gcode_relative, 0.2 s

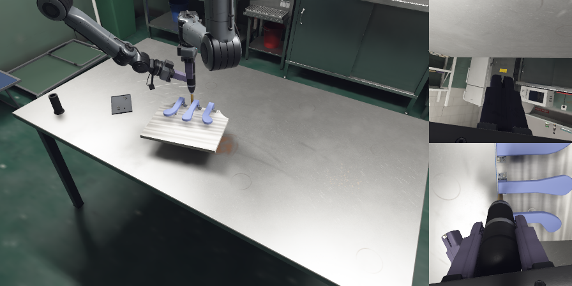R 238 -67 250, -1 1 -100, -97 -25 0, 36. L 324 4 164, 53 -70 -47, 80 60 0, 2. Base. Camera -762 -586 900, 68 28 -68, 39 -92 1

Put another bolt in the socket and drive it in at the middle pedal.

T1 G91 G1 X-0.1 Y0.1 Z2.8 A0.0 B0.0 C0.0 S0.0
T2 G91 G1 X0.0 Y0.0 Z0.0 A0.0 B0.0 C0.0 S0.1
